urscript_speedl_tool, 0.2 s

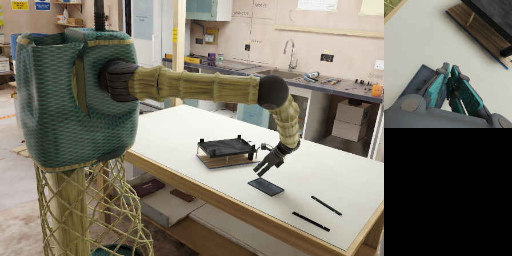R 363 748 1500, -45 82 35, 60 -1 80, 6. Base. Camera 800, 1 34 94, 100 -4 0

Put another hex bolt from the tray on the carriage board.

speedl(in_tool([0.135, 0.031, 0.036, 0.29, -0.43, -0.50]), a=5)
rq_move(242)
set_base([0.000, 0.000, 0.00])
